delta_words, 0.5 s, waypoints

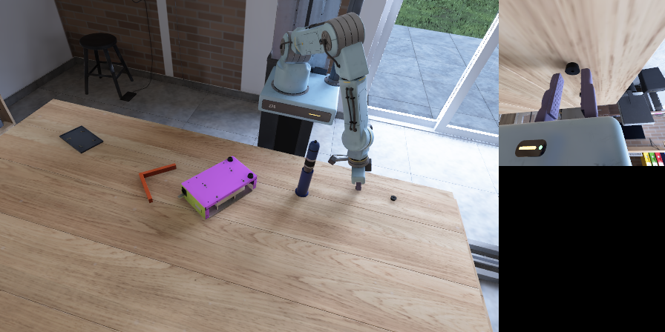R 457 798 794, 30 95 -9, 26 1 97, 27. Base. Camera 825, 5 69 73, 100 -7 0

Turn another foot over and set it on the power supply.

R left 1 down 11 near 3 tipright 1 B500500500
